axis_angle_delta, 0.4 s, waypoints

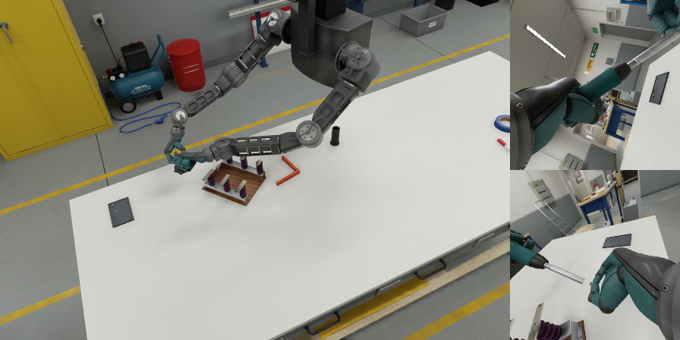R 699 -177 129, 1 82 -58, 98 -11 -14, 0, tips 19 39 106, 19 51 108, 7 44 66, -10 42 59. L 777 -15 229, 83 20 -52, -52 64 -57, 0, tips 36 -63 103, 20 -35 71, 6 -34 71, -9 -31 64. Base. Camera 1082 1091 1340, -36 -60 -71, -80 59 -8

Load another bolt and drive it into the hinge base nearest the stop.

right position: 0.1 0.0 0.0; thumb: 0.0 0.2 -0.1; index: 0.0 -0.3 -0.2; middle: 0.0 0.0 0.0; ring: 0.0 -0.1 0.1
left position: 0.0 -0.3 0.0; rotation: -0.62 0.79 0.00 0.4; thumb: -0.2 -0.2 -0.1; index: 0.1 -0.9 -1.5; middle: 0.0 -1.1 -1.4; ring: 0.0 -1.0 -0.9
base: 0.0 0.0 0.0
